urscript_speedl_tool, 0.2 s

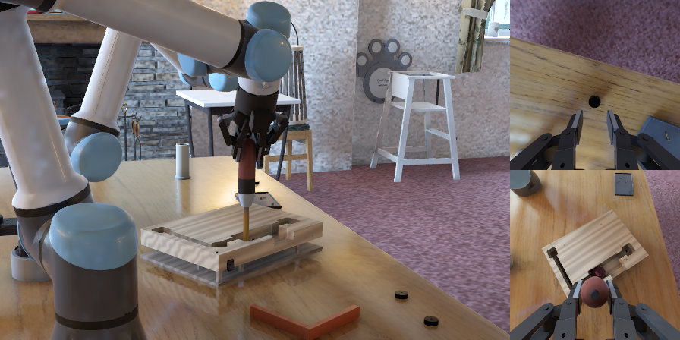R -8 282 1411, -12 88 45, 97 0 25, 33. L 9 453 2127, -1 100 -1, 56 0 -83, 35. Camera 525, 0 22 98, 100 -2 0

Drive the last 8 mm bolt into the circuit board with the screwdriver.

speedl(in_tool([-0.001, 0.000, 0.002, 0.00, 0.00, 0.00]), a=5) # right
rq_move(187) # right
speedl(in_tool([0.000, 0.000, 0.000, 0.00, 0.00, 0.00]), a=5) # left
rq_move(150) # left
